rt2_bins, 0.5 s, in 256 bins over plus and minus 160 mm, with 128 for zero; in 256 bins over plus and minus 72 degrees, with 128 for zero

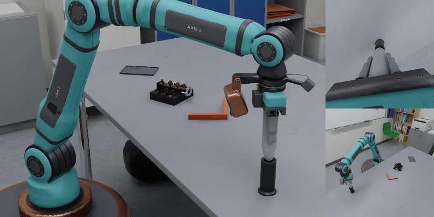R 8 -795 167, 0 0 -100, -86 -51 0, 38. Base. Camera -1161 -1178 764, 79 47 -40, 49 -87 -3

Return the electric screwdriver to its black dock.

0 127 128 122 128 128 128 191 128 128 128
